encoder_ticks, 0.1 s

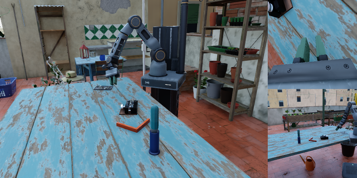R joints 54 30 123 66 46 65, 387 -236 867, 57 35 -75, 19 -94 -30, 18. Torso joints 472. Base. Camera 1533 494 1277, -85 -42 -32, -43 90 -3
2663,2388,3445,2802,2576,2787,18,472,0,0,2048

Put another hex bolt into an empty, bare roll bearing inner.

2719,2387,3481,2924,2563,2701,21,472,0,0,2048
